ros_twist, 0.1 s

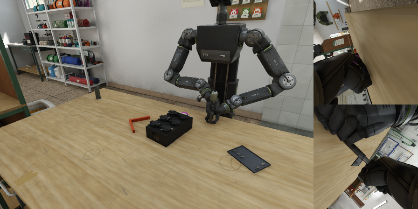R 472 123 115, 95 13 -28, -20 95 -25, 0, tips 30 53 86, 16 30 60, 4 26 63, -7 22 60, -18 23 58. L 408 103 5, 85 2 -53, -2 100 0, 0, tips 16 -34 90, 17 -45 91, 5 -38 53, -9 -36 47, -18 -35 43. Base. Camera 1338 426 577, -72 -55 -42, -59 81 -5

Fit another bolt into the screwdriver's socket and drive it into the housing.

right_twist: {linear: {x: 0.001, y: 0.000, z: 0.012}, angular: {x: 0.00, y: 0.00, z: 0.00}}
right_gripper: {position: 0.000}
right_thumb: {thumb_x: 0.000, thumb_y: 0.000, thumb_z: 0.000}
right_index: {index_x: 0.000, index_y: 0.000, index_z: 0.000}
right_middle: {middle_x: 0.000, middle_y: 0.000, middle_z: 0.000}
right_ring: {ring_x: 0.000, ring_y: 0.000, ring_z: 0.000}
right_little: {little_x: 0.000, little_y: 0.000, little_z: 0.000}
left_twist: {linear: {x: 0.000, y: 0.000, z: 0.000}, angular: {x: 0.00, y: 0.00, z: 0.00}}
left_gripper: {position: 0.000}
left_thumb: {thumb_x: 0.000, thumb_y: 0.000, thumb_z: 0.000}
left_index: {index_x: 0.000, index_y: 0.000, index_z: 0.000}
left_middle: {middle_x: 0.000, middle_y: 0.000, middle_z: 0.000}
left_ring: {ring_x: 0.000, ring_y: 0.000, ring_z: 0.000}
left_little: {little_x: 0.000, little_y: 0.000, little_z: 0.000}
cmd_vel: {linear: {x: 0.000, y: 0.000}, angular: {z: 0.00}}
